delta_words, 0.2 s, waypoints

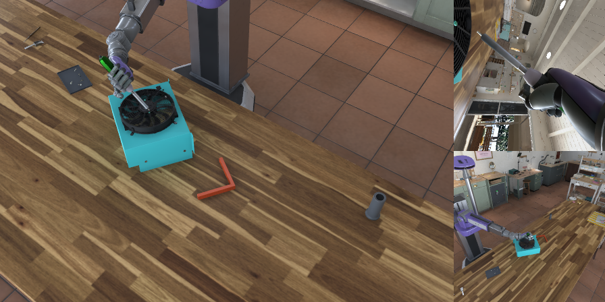R -357 1046 1083, -43 26 -87, 76 -41 -50, 0, tips 35 64 103, 19 32 75, 6 29 74, -8 26 69, -19 29 64. Base. Camera 1344, 0 77 63, 100 0 0

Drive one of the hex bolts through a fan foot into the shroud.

R right 14 up 7 near 27 tipnear 1 ccw 8 tipleft 6t499501500i500499499m500501500r500500500l501500492 B500500500
